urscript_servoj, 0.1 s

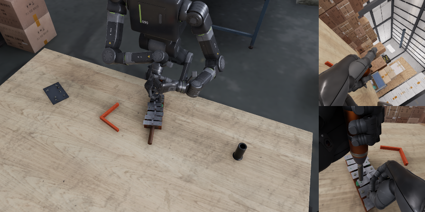R joints 40 -2 -85 106 -9 -103 122, 343 152 55, 24 44 -86, 88 -48 0, 0, tips 18 40 106, 19 50 107, 7 45 64, -10 42 57, -21 41 52. L joints -5 26 2 114 123 -56 12, 349 125 229, -24 -95 21, -97 23 -10, 0, tips 67 -95 79, 22 -32 70, 5 -30 61, -11 -29 58, -29 -50 72. Torso joints 282. Base. Camera 1167 517 1083, -58 -25 -77, -40 91 1
servoj([0.6916, -0.0418, -1.4774, 1.8424, -0.1637, -1.8021, 2.1374]) # right
rq_move(255) # right
set_thumb([0.018, 0.040, 0.106]) # right
set_index([0.019, 0.050, 0.107]) # right
set_middle([0.007, 0.045, 0.064]) # right
set_ring([-0.010, 0.042, 0.057]) # right
set_little([-0.021, 0.041, 0.052]) # right
servoj([-0.0952, 0.4527, 0.0319, 1.9975, 2.1415, -0.9698, 0.2029]) # left
rq_move(255) # left
set_thumb([0.067, -0.095, 0.079]) # left
set_index([0.022, -0.032, 0.070]) # left
set_middle([0.005, -0.030, 0.061]) # left
set_ring([-0.011, -0.029, 0.058]) # left
set_little([-0.029, -0.050, 0.072]) # left
set_torso([0.282])
set_base([0.000, 0.000, 0.0000])

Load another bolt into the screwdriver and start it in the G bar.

rq_move(254) # right
set_thumb([0.018, 0.043, 0.104]) # right
set_index([0.020, 0.048, 0.106]) # right
set_ring([-0.010, 0.042, 0.058]) # right
set_little([-0.021, 0.040, 0.052]) # right
servoj([-0.0960, 0.4545, 0.0317, 1.9995, 2.1389, -0.9691, 0.2028]) # left
set_thumb([0.064, -0.096, 0.080]) # left
set_index([0.022, -0.035, 0.064]) # left
set_middle([0.005, -0.033, 0.058]) # left
set_ring([-0.011, -0.031, 0.056]) # left
set_base([0.000, 0.000, 0.0001])
